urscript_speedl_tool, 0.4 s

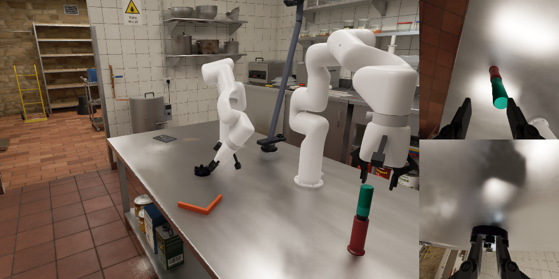R 7 535 1234, -58 78 23, -24 11 -96, 22. L 443 330 660, 0 100 0, -78 0 63, 56. Camera 584, -1 31 95, 100 2 0

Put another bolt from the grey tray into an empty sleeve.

speedl(in_tool([-0.010, -0.002, -0.013, 0.00, 0.00, 0.00]), a=5) # right
rq_move(191) # right
speedl(in_tool([0.000, 0.000, 0.000, 0.00, 0.00, 0.00]), a=5) # left
rq_move(93) # left
